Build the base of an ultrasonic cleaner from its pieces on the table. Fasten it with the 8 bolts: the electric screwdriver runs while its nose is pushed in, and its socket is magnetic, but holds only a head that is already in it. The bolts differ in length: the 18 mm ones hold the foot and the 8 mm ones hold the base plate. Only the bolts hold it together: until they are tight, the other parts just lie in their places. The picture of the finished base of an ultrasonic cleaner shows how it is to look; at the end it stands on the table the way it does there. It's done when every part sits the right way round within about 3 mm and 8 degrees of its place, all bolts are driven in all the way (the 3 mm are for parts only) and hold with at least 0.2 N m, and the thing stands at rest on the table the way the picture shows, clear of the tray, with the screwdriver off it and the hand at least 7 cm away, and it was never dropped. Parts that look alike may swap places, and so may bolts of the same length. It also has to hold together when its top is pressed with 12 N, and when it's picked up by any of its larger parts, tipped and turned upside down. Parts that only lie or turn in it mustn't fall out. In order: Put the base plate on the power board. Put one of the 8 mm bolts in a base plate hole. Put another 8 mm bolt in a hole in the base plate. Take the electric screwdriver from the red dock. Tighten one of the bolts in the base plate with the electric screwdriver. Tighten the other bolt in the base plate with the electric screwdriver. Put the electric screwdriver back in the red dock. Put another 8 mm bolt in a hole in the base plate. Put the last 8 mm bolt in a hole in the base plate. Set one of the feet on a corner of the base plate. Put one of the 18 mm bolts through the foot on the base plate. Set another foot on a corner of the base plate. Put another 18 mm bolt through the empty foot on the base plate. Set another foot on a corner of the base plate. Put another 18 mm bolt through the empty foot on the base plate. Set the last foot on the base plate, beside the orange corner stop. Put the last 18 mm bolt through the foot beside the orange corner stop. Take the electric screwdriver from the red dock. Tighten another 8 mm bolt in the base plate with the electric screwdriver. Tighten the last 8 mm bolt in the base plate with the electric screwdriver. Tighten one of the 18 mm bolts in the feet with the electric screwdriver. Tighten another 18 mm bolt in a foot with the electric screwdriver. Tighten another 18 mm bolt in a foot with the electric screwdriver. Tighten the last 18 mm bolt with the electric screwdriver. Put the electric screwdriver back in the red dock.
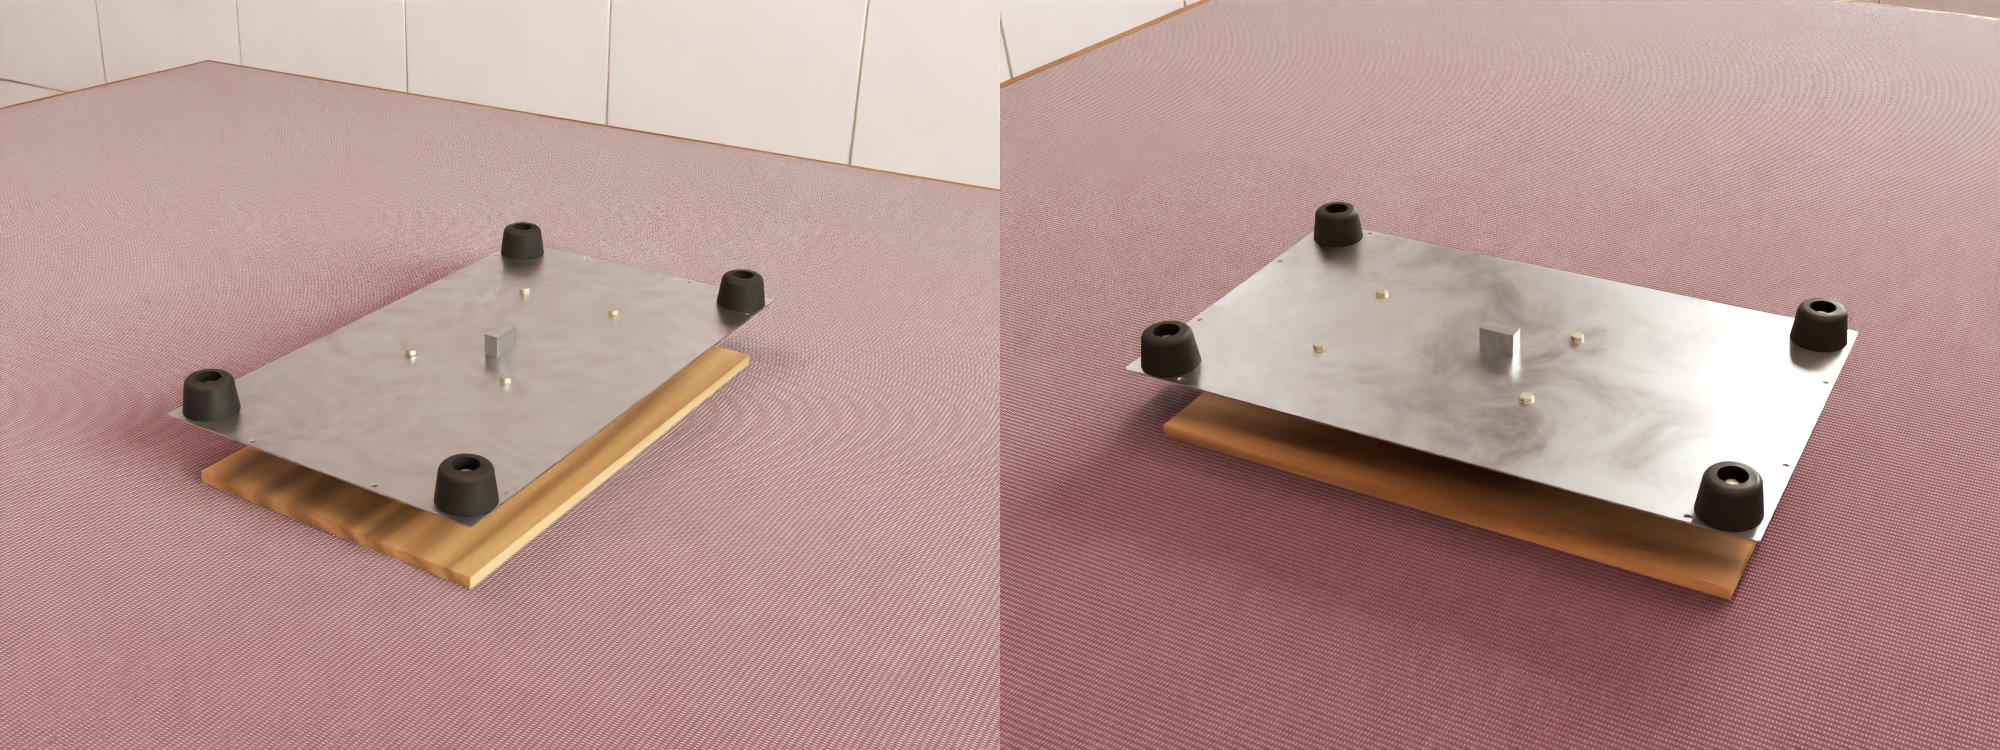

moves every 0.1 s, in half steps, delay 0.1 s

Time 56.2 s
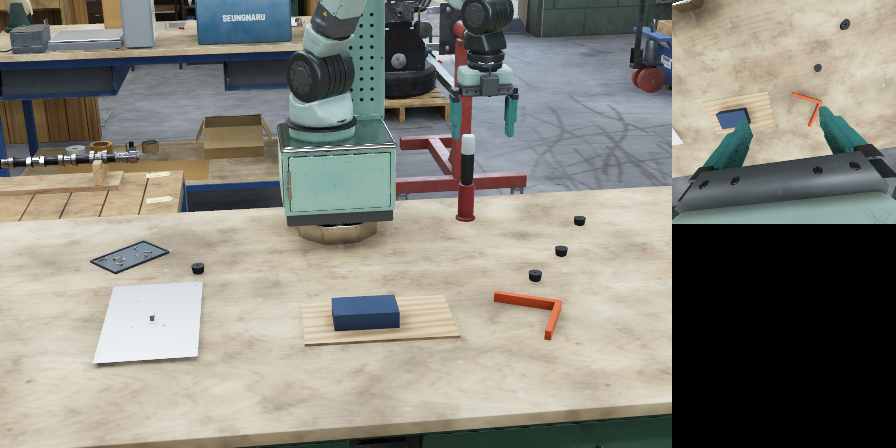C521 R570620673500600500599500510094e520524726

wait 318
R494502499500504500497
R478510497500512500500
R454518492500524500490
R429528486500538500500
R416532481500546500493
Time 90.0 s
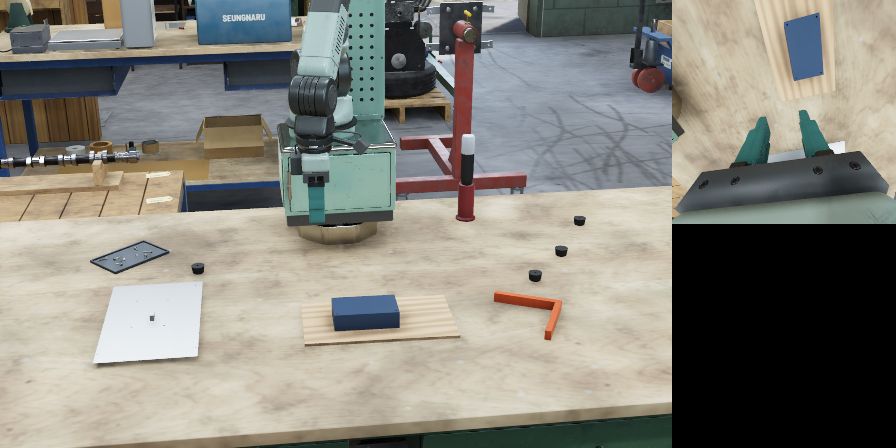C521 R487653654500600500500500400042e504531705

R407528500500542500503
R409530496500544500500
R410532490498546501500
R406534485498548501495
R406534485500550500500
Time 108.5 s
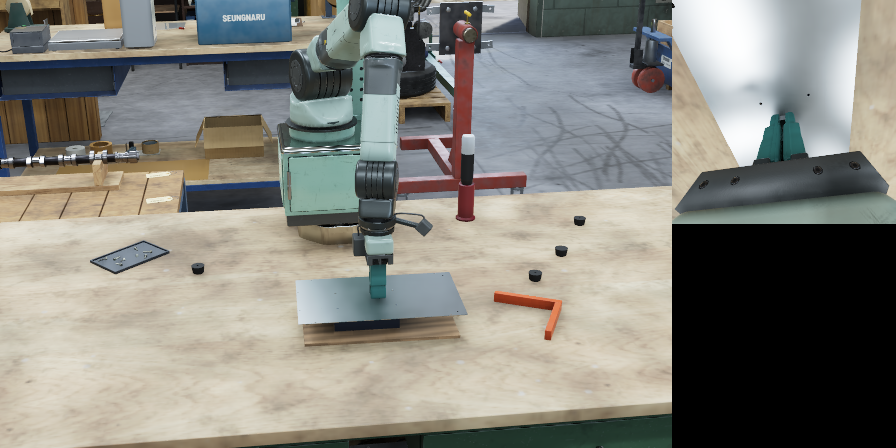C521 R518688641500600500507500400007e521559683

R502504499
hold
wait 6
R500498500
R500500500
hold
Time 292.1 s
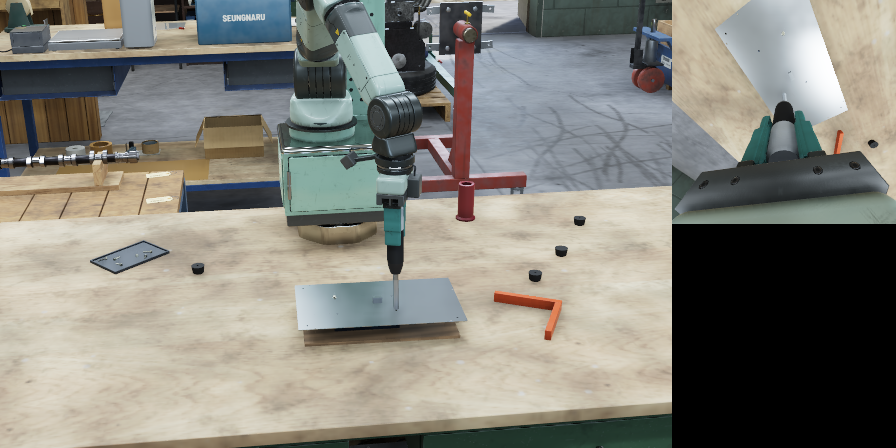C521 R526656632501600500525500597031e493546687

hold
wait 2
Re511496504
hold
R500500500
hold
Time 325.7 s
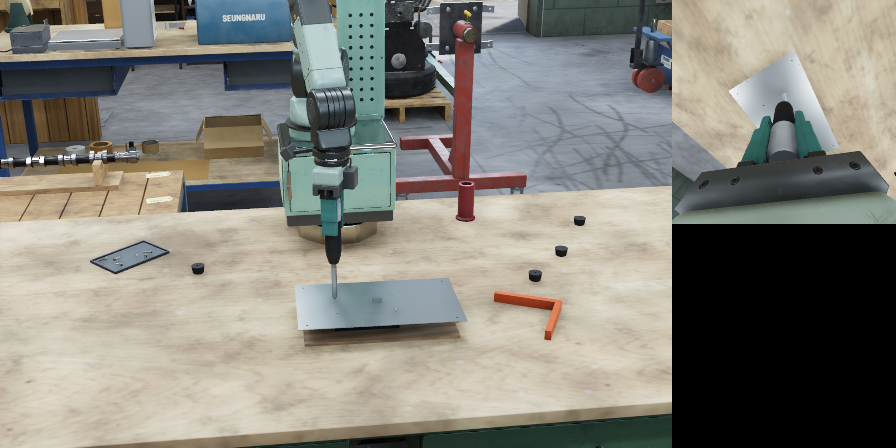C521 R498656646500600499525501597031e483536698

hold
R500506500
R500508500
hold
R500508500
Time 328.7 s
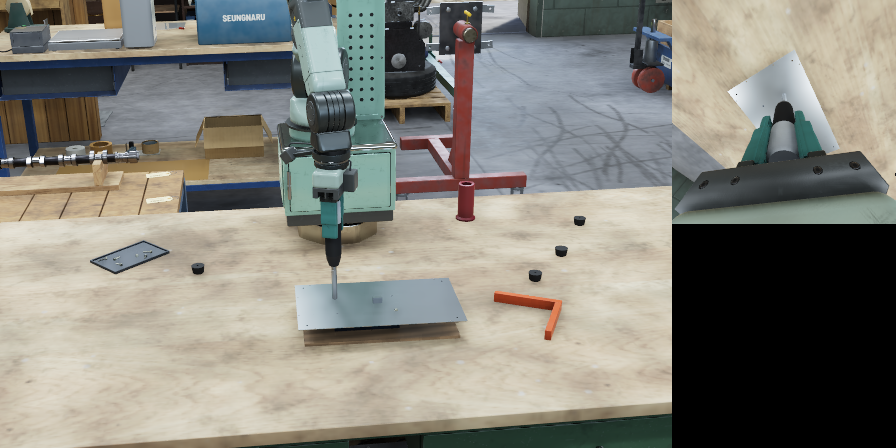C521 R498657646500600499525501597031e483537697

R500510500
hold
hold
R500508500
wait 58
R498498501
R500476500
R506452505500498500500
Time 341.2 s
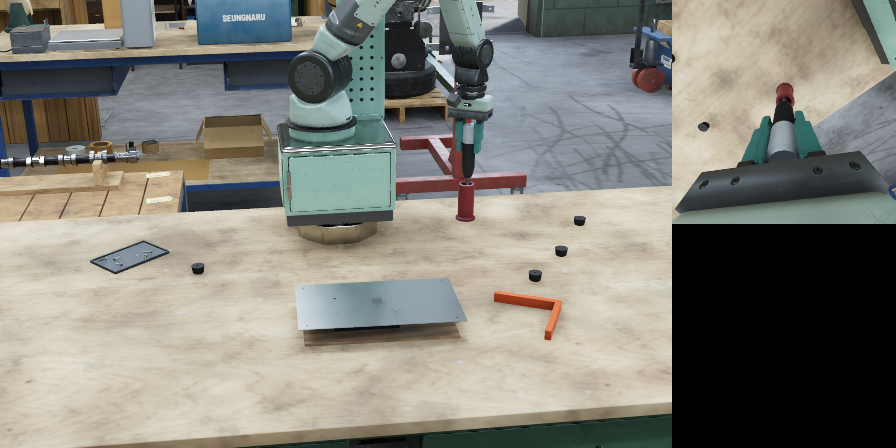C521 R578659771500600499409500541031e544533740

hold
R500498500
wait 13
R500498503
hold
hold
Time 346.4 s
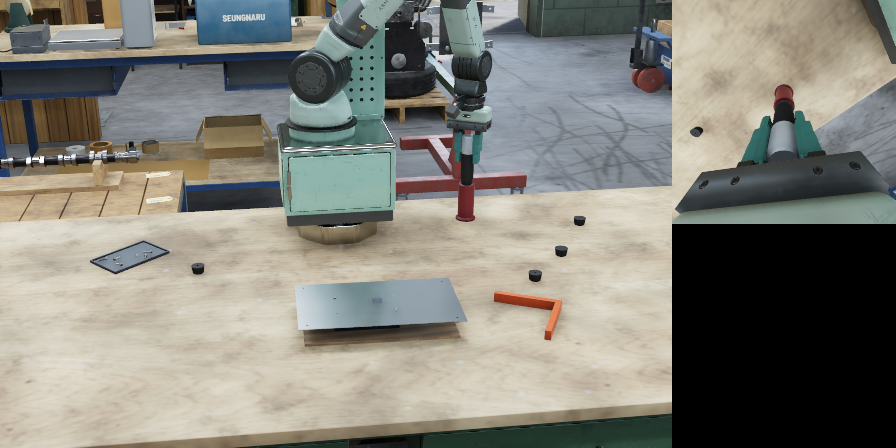C521 R578665771500600500409500541038e549536742

hold
hold
hold
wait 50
R500498500
R500482500
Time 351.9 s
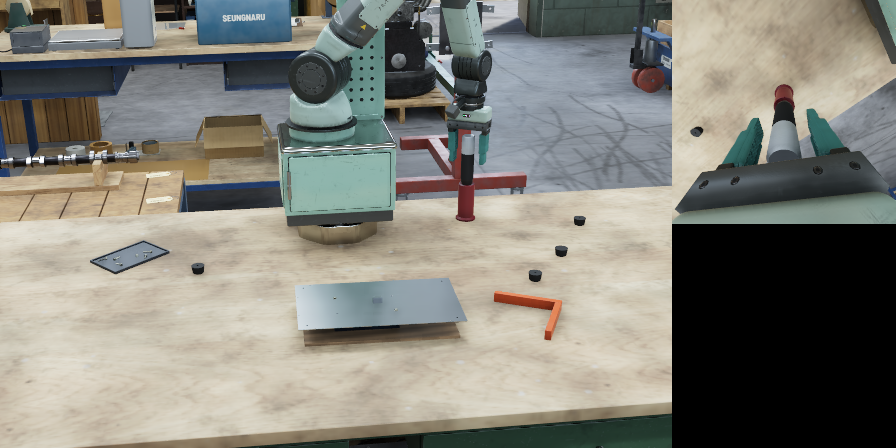C521 R578665771500600500409500541062e548536742

R502460499
R500434500
R498416497500502500503
R504424469500506500500
R516444435498514501495
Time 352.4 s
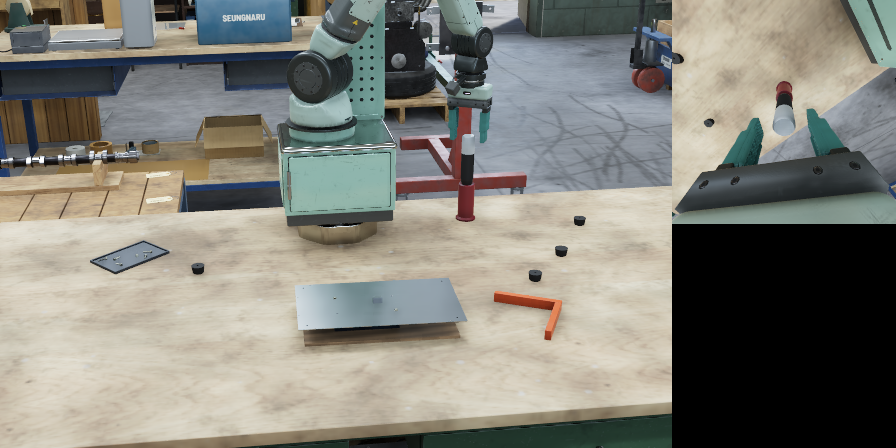C521 R578649770500600500409500542062e538529739

R521470412498518501500
R519490403498520501489
R520502400498522501500
R520504397498522501500
R507504397498522501500
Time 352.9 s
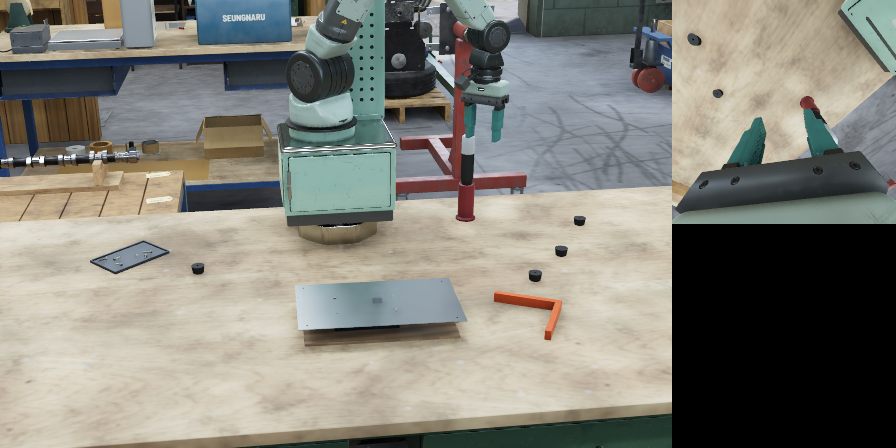C521 R584644742499600499419500559054e529527728

R493504395498522501495
R486504395498520501500
R484504396498520501500
R483506398497520502500
R480508400497520502495
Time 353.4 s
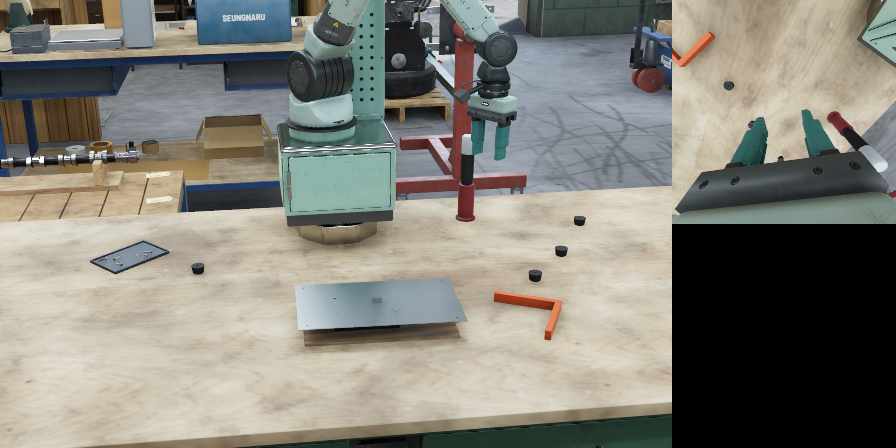C521 R580645714497600498433499574049e524530718

R469508403498520501500
R457506407497520500500
R443508415497520500500
R434508419498520501496
R430508420500520503500
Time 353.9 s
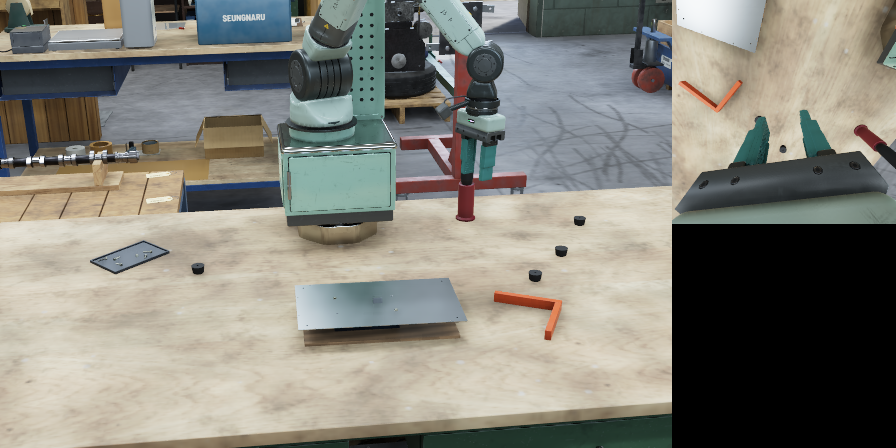C521 R569647691496600497447500585040e518531712

R428506421498520501497
R423506425498520501500
R420508427498520501500
R417512440500520503500
R409514449500520503495
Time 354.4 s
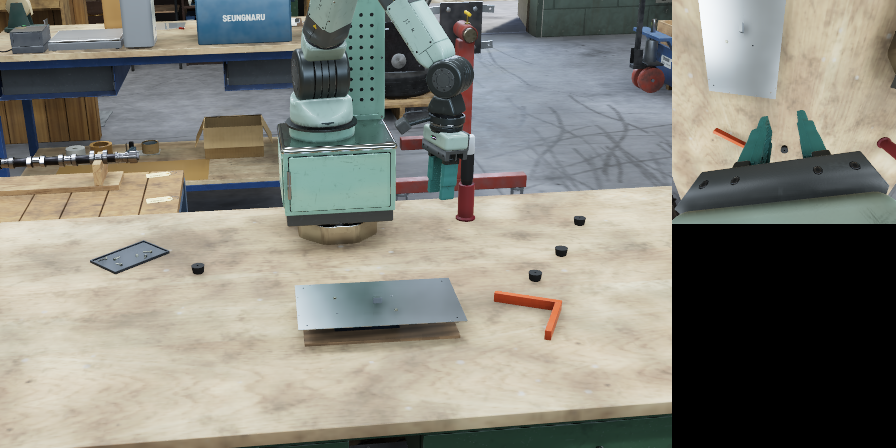C521 R548649671494600498464500593037e508531706

R408516454498518501500
R410516457498518501500
R407514457500520503500
R403514458498520504500
R399514469498520507500
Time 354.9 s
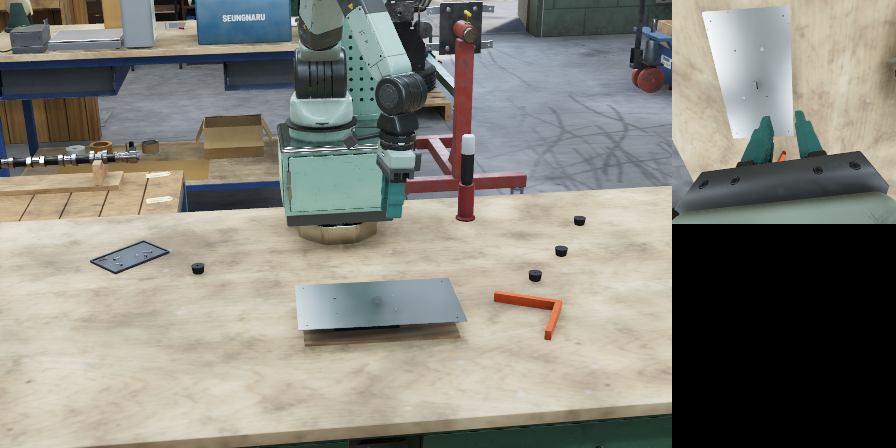C521 R520654657492600499483500599032e495533701

R398514482499520508503
R400514490498518511500
R398514492500518513500
R400514490500520513495
R398514492500520513500
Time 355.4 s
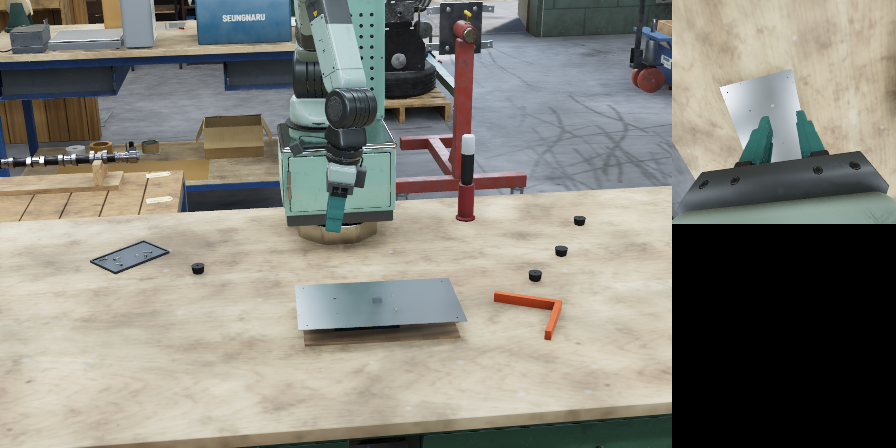C521 R495658654483599500500500600035e490534700

R398516502500520513500
R398518514501520512500
R397520523502520513500
R394522530502520513500
R400520530501518512500
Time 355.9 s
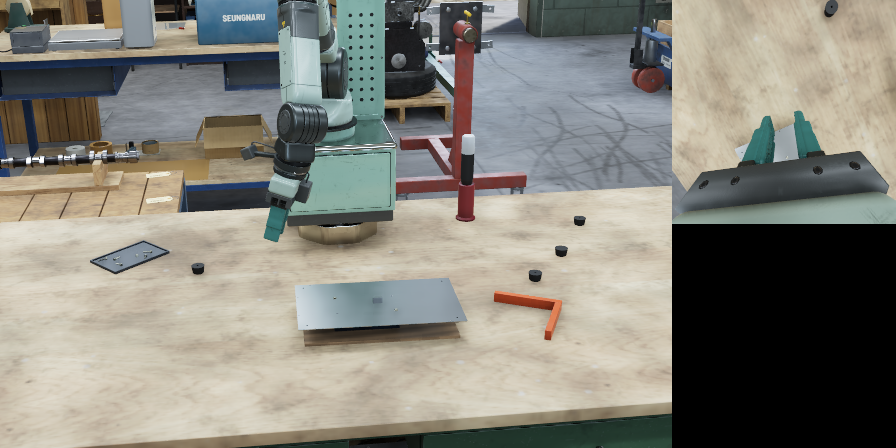C521 R466663657472596506519500598030e483537697

R400518530502518513500
R403518531504520512500
R408522534504520512500
R408522547504518512500
R413520558504518512500
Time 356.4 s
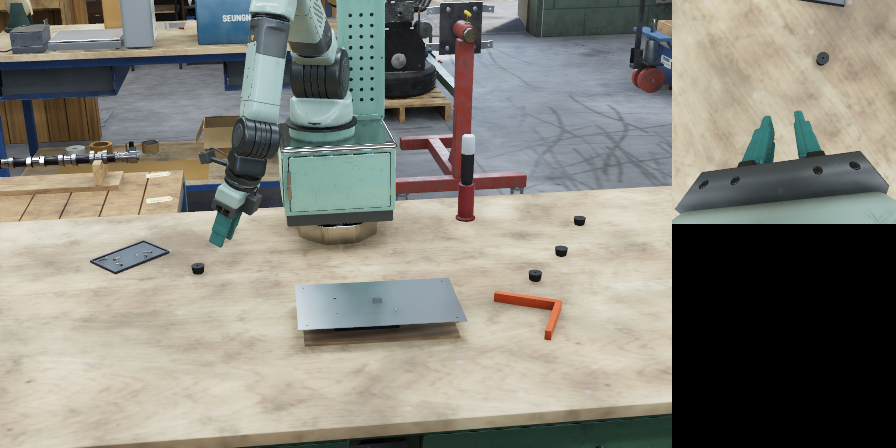C521 R440669666464592515537500593030e476542693

R414520565504520512500
R415520567506520511500
R418518567506520511500
R420518570506518511500
R430522573507518510500
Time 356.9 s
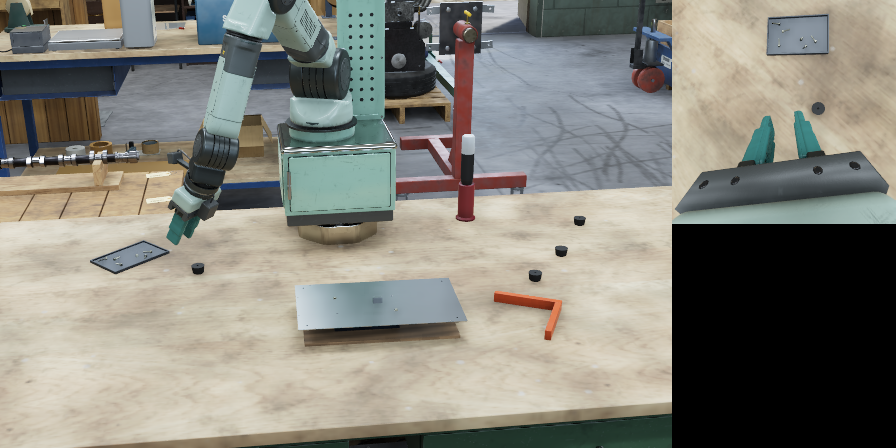C521 R414675686458586527555500584030e467550688

R435524577507520510500
R439526579506518511500
R444528585507518510500
R445532587509518508500
R443534583509518508500
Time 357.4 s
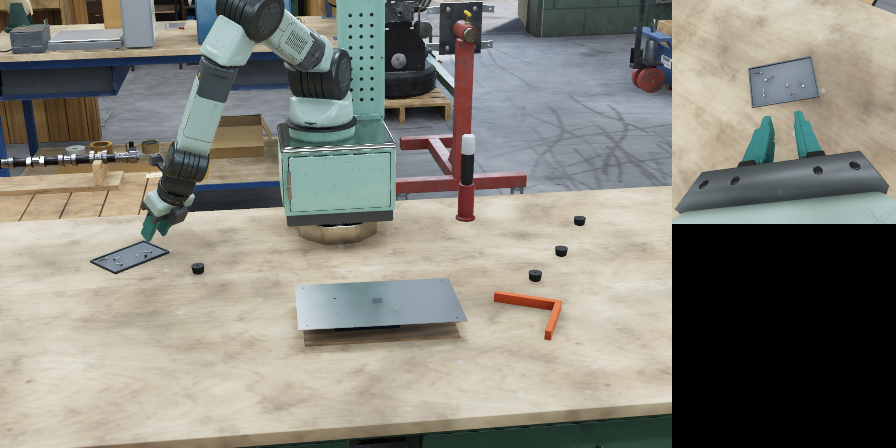C521 R399681707457581540568500574030e461559684

R452536569506516508500
R464540555505512506500
R480536533
R494530512501502502500
R501518502
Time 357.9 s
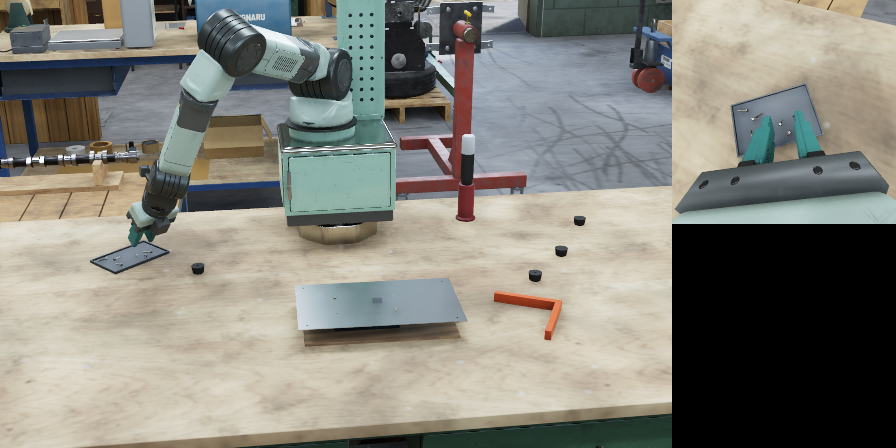C521 R389692721458577548575500566030e452576679

hold
hold
R500500500
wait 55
R502504499500502500483
R503514500500504500500
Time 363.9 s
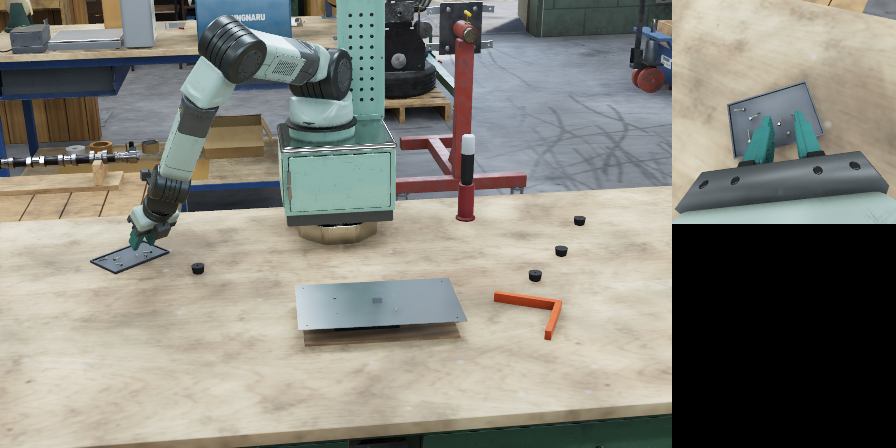C521 R390693721458577549576500565030e452577679

R503518500500504500500
R503514500
R502508499
hold
R500500500
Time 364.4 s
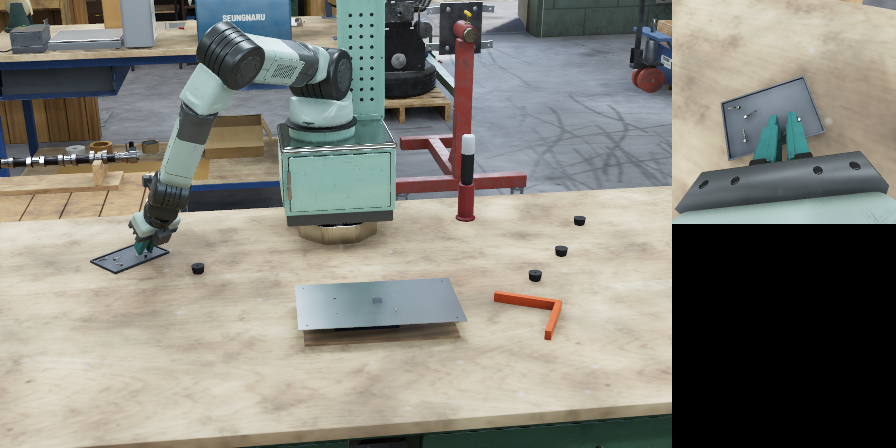C521 R390696721459577549577500564013e451580678

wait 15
R500502500
R500506500
R500510500
R500510500
R500508500
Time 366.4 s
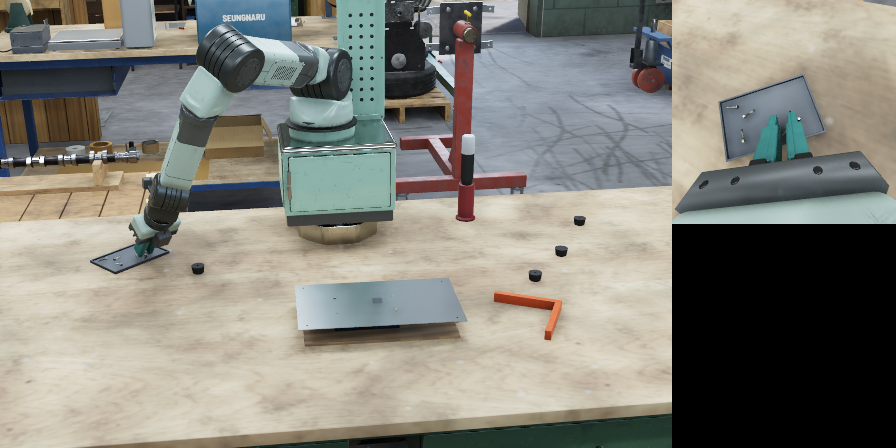C521 R390698721459577549577500564013e451581678

R500506500
hold
R500502500
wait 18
R500500500
R500498500
hold
R500500500500500500497
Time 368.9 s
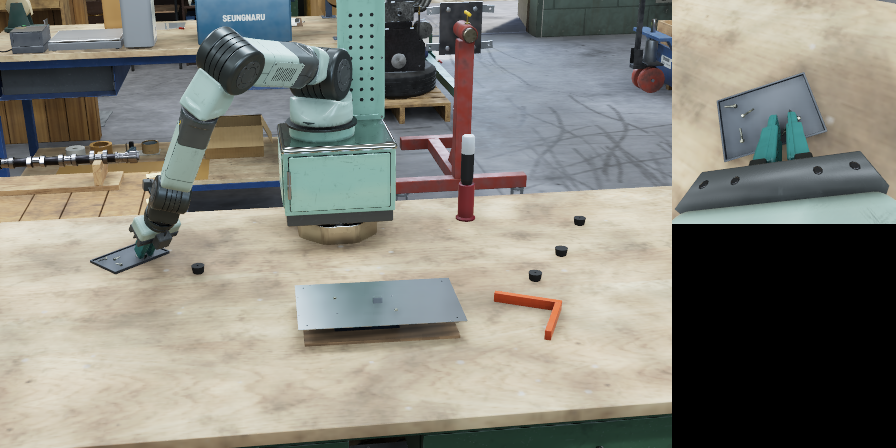C521 R390698721459577549577500564013e451582678

R500500500500500500497
R500500500500500500505
R500500500500500500505
R500500500500500500505
R500500500500500500505
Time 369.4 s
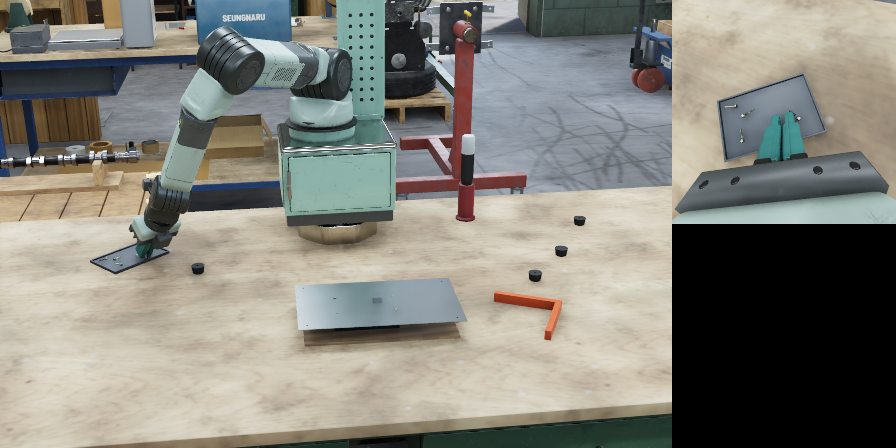C521 R390698721459576549577500564006e451582678

hold
hold
hold
hold
hold
Re506504495
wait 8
R500498500
R500490500
R494484502
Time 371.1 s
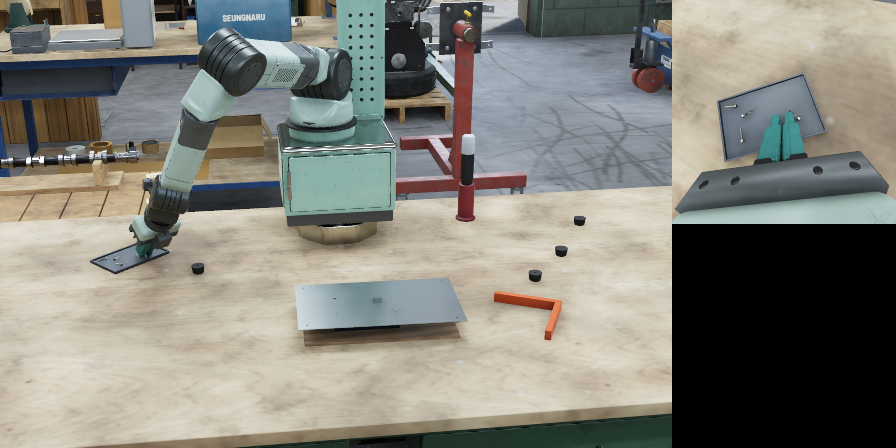C521 R390698721459576549577500564006e452581677

R476488511
R462496519
R459500519
R468502514
R483508508
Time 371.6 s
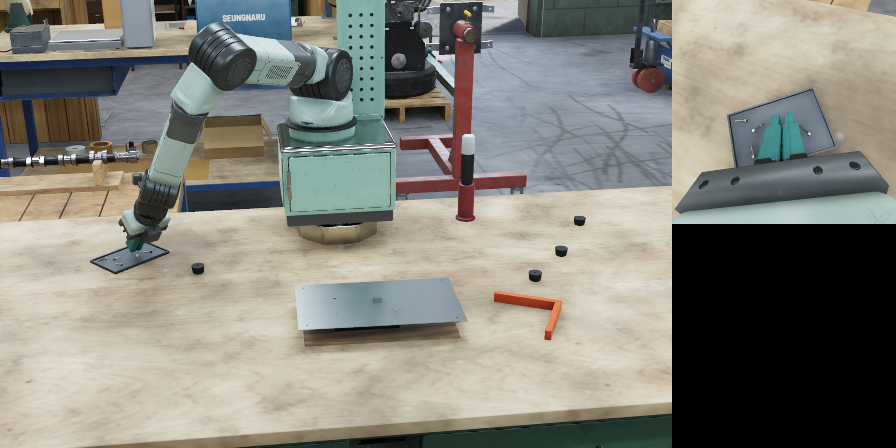C521 R383696724459576550577500564006e446581681

R494514502
R500512500
R500506500500500500514
R500502500500500500507
hold
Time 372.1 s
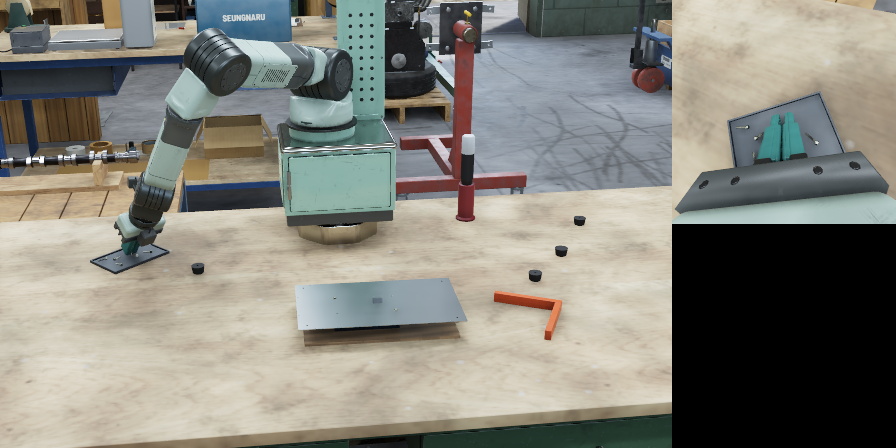C521 R381698725459576549577500564016e444583681

R500500500500500500496
R500498500
R500490500
R500486500496502498497
R501492502487508492500
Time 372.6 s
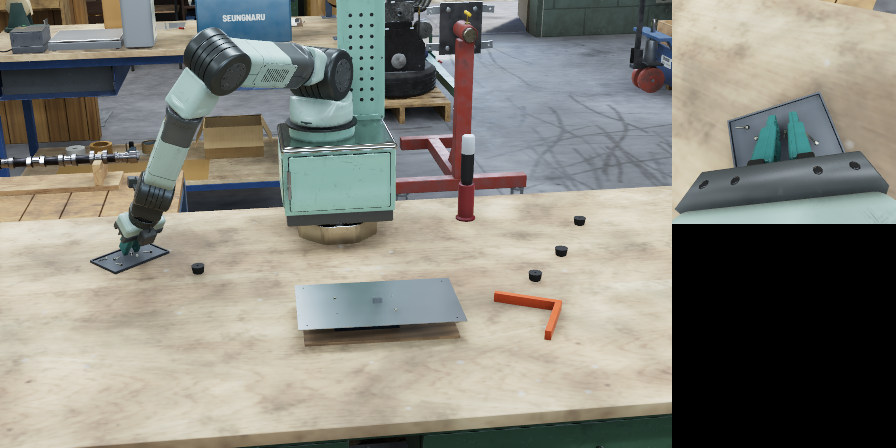C521 R381697725459577549577500564016e444581682

R502500503476514485508
R500502503471516484500
R500504503471516484500
R501504502472518483500
R501504502472516483500
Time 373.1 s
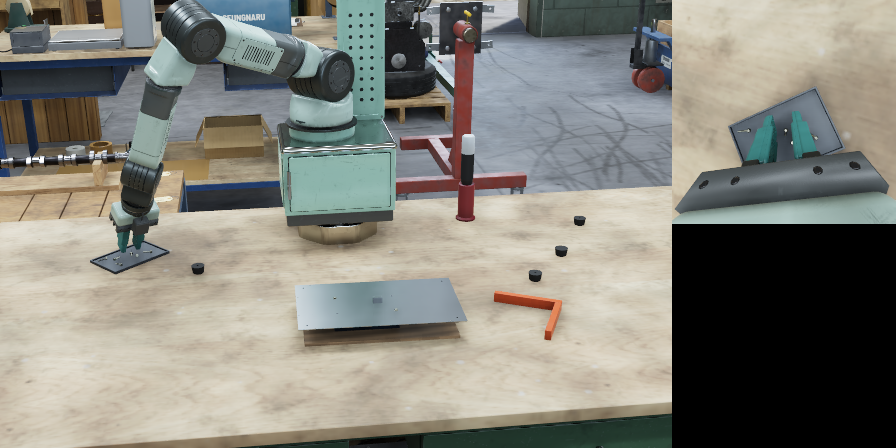C521 R381697726473589536584503554024e430570699

R501504502474514485500
R500502500475514486500
R502502499476514488500
R501504502479514488500
R501504502480512487500
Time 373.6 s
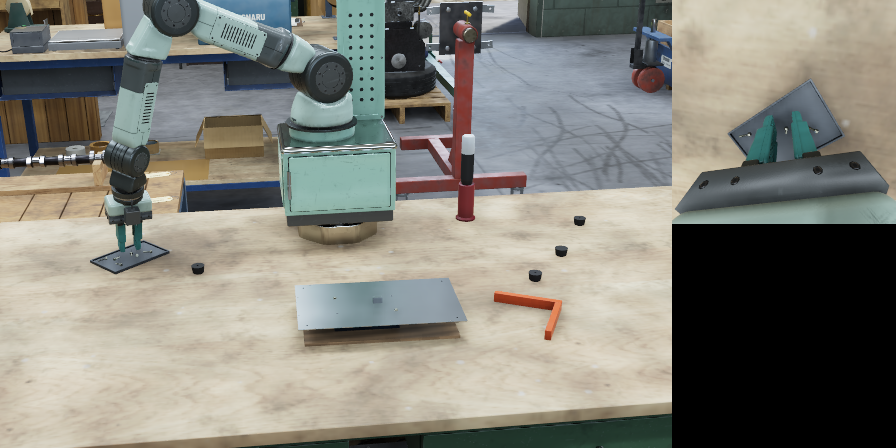C521 R382698726489598516591503541024e416564726

R503502500482510489500
R502502499483508490500
R500502500487508492500
R500502500492504496500
hold
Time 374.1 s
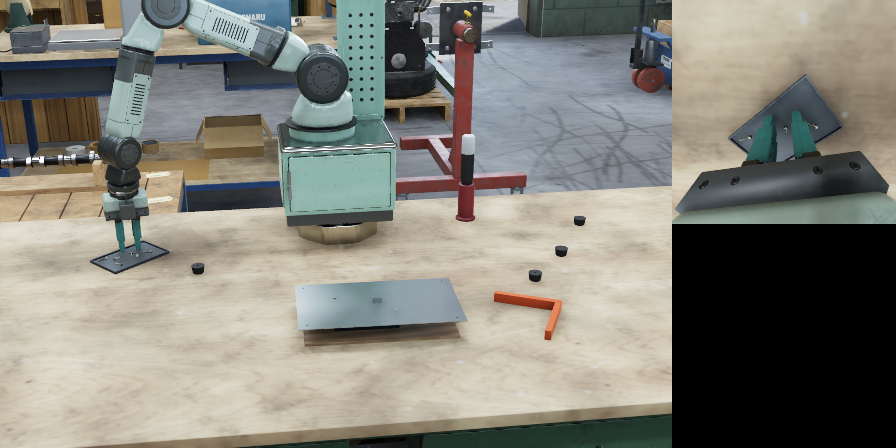C521 R382698726500600500595500531024e410566747

hold
hold
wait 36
R500500500500502500487
R501500502500508500500
R503500500500514500500
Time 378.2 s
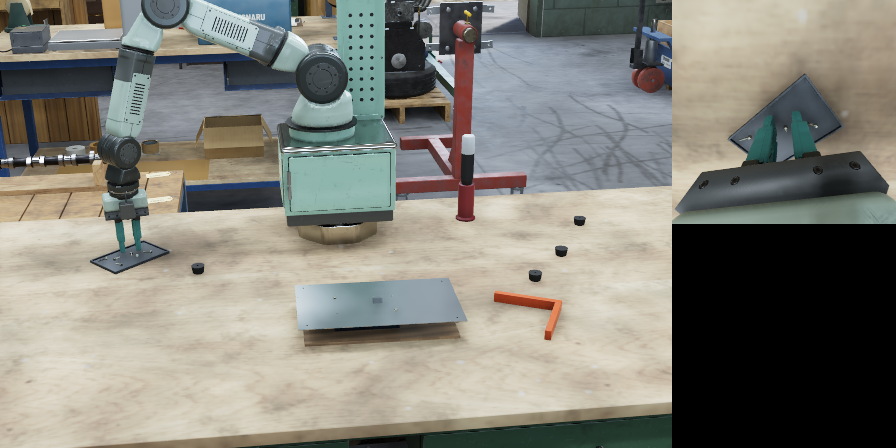C521 R382699726500600500596500529020e410566747

R502502499500512500500
R500506500500506500500
R500508500
R500508500
R500508500
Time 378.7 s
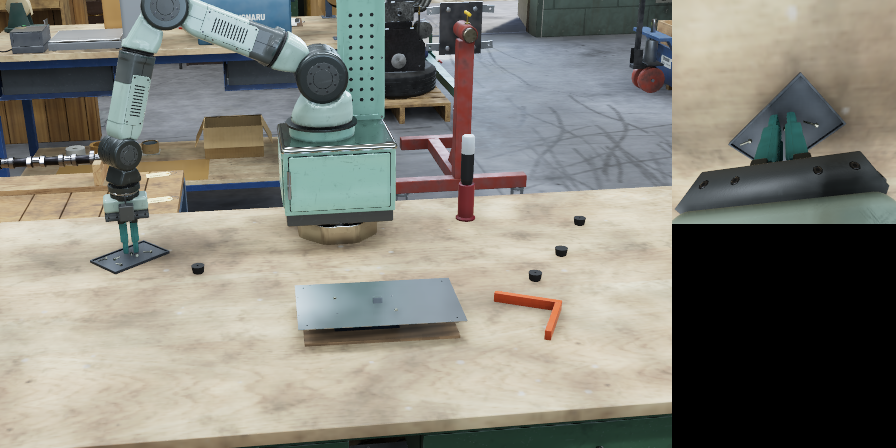C521 R382700726500600500597500523011e409566746

hold
R500502500
hold
R500502500
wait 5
Re501500492
hold
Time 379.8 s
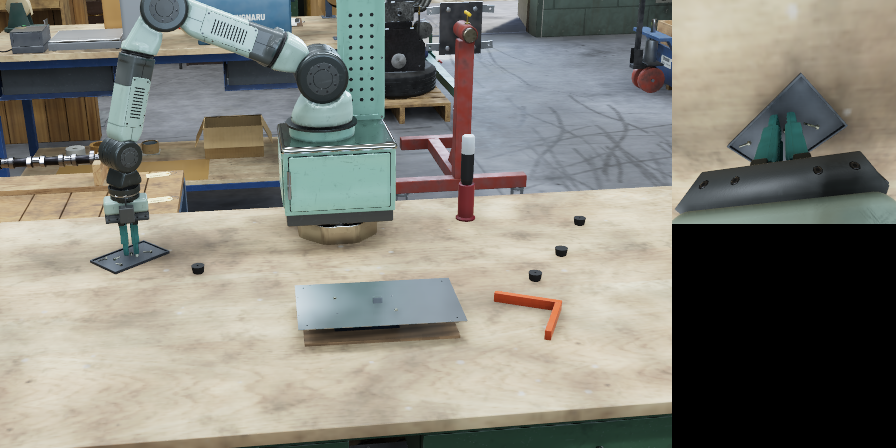C521 R382701726500600500597500523011e409567744

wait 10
R500500500
hold
R499498498500498500500
hold
hold
R500500500500500500497
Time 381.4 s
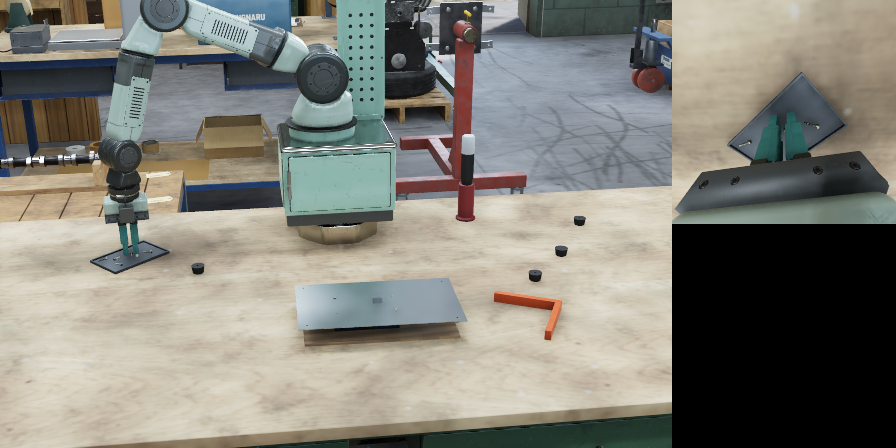C521 R382700726500600500597500524011e409567744

hold
hold
R500500500500500500497
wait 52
R500498500
R500482500
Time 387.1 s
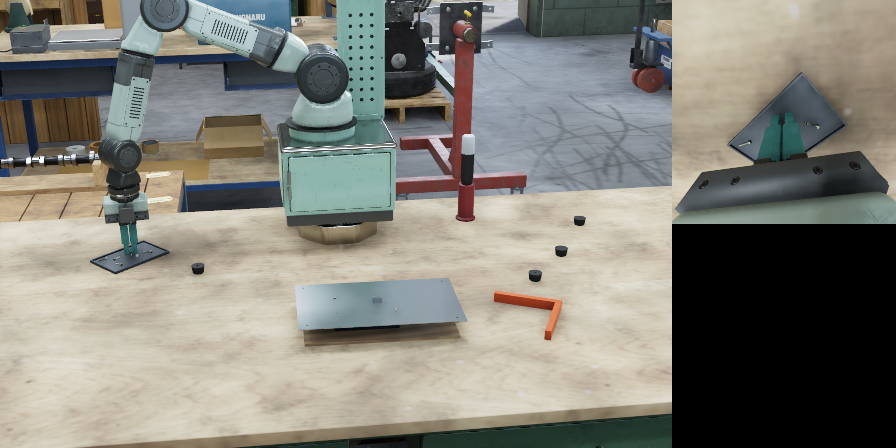C521 R382700726500600500597500524006e409567744

R506464498503502500500
R528448484508512501500
R553440467515522504500
R567446452520530503500
R569456443521534502500
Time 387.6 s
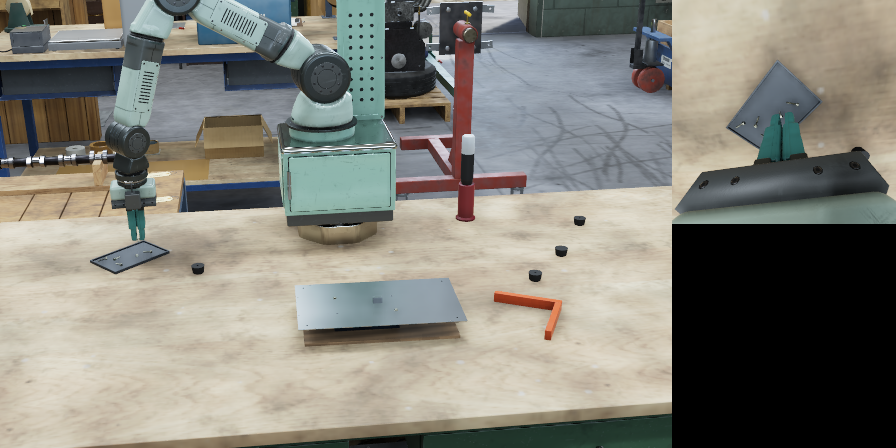C521 R392687719499600510600500510006e421554730

R569462433524534499500
R566466425524534499500
R564470422523534498500
R562472423524534495500
R561474421524534492500
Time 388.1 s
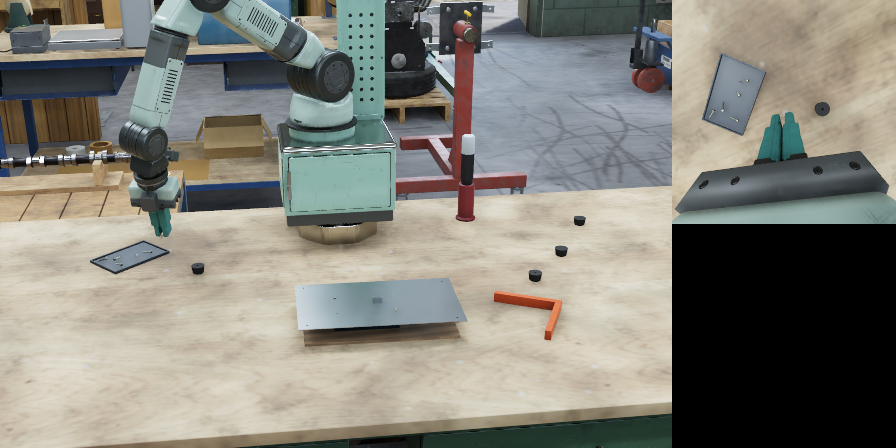C521 R410678699507595530597500477006e437551707

R561476419524536492500
R564480422524538489500
R569484425525540486500
R578486431524540485500
R589486433522540483500
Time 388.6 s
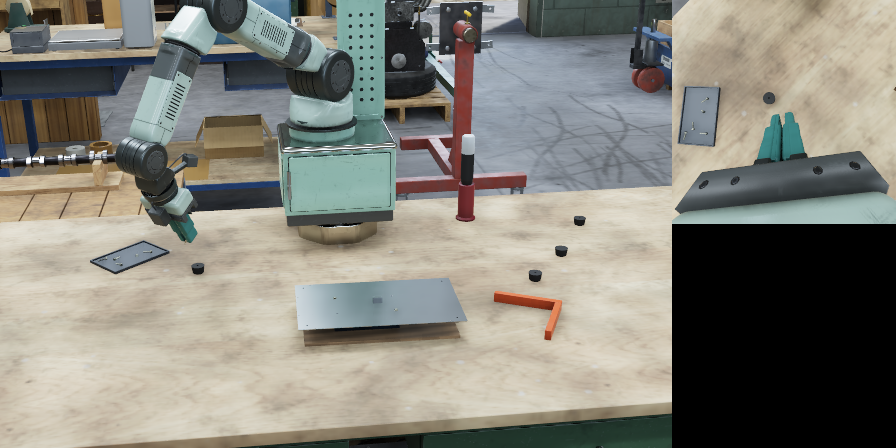C521 R428672678531584545583500444006e443561693

R593488437521540482500
R593490445520540480500
R594494452517540480500
R596496455516540478500
R598500461514538479500
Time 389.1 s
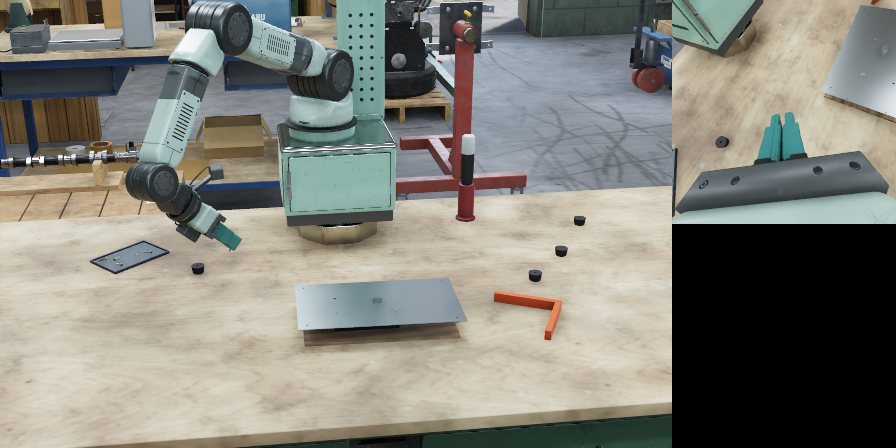C521 R451670664558569543560500420006e445568687

R599504462513538478500
R593508457510536477500
R593512450508536477500
R589514445506538475500
R586518445505540474500
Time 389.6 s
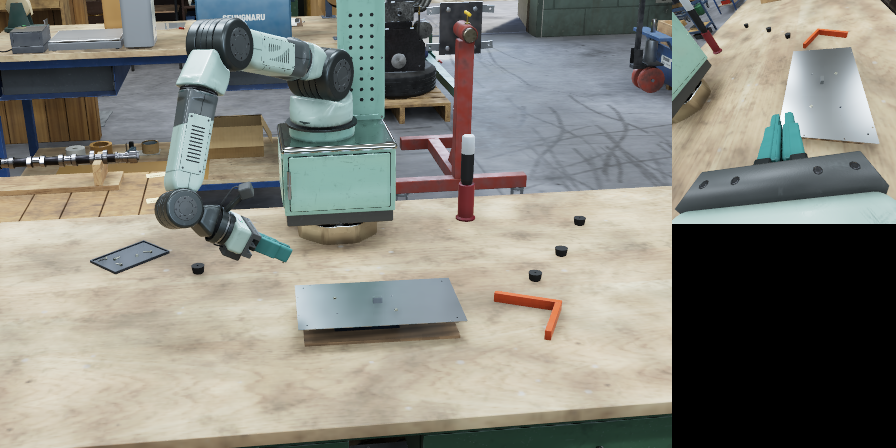C521 R480672650585548522525500403006e445578682

R579524443504540475500
R573530440500538477500
R561538449500532480500
R543542465498526484500
R521538482498516491500
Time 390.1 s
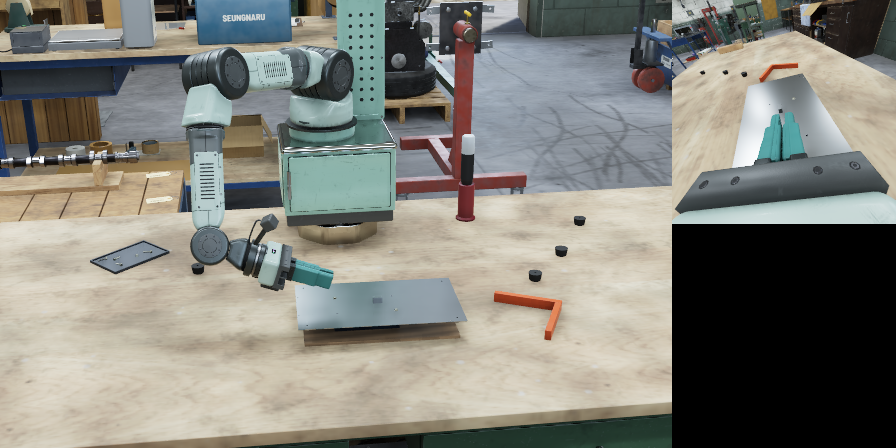C521 R497679637596530497497500400006e443590680

R505530496
R498516501
R498506501
hold
hold
hold
